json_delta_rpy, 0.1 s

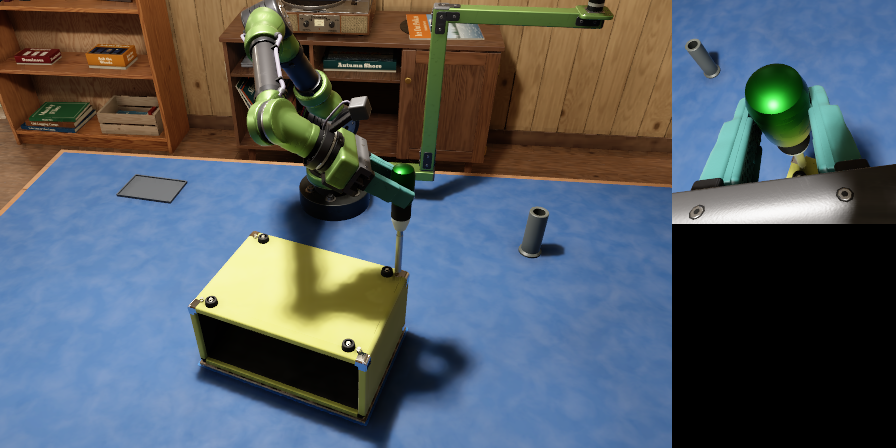R 412 162 324, -14 83 -54, 99 17 2, 37. Camera 1140 166 814, -78 -11 -61, -13 99 -1

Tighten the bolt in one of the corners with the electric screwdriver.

{"arm": {"position": {"x": 0.0, "y": 0.0, "z": -2.0}, "grip": 0.00}}
